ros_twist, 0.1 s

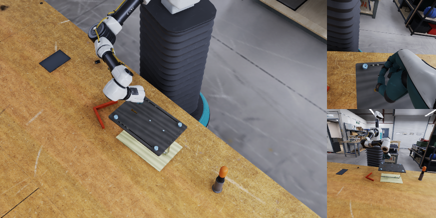R 326 -468 258, -31 6 -95, 23 97 -2, 0, tips 18 40 106, 19 52 108, 6 44 68, -10 41 61, -21 40 55. Base. Camera 1280 -995 1703, -47 34 -81, 53 84 5

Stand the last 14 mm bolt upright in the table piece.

twist: {linear: {x: 0.000, y: 0.000, z: 0.000}, angular: {x: 0.00, y: 0.00, z: 0.00}}
gripper: {position: 0.000}
thumb: {thumb_x: 0.000, thumb_y: 0.000, thumb_z: 0.000}
index: {index_x: 0.000, index_y: 0.000, index_z: 0.000}
middle: {middle_x: 0.000, middle_y: 0.000, middle_z: 0.000}
ring: {ring_x: 0.000, ring_y: 0.000, ring_z: 0.000}
little: {little_x: 0.000, little_y: 0.000, little_z: 0.000}
cmd_vel: {linear: {x: 0.113, y: 0.035}, angular: {z: 0.00}}
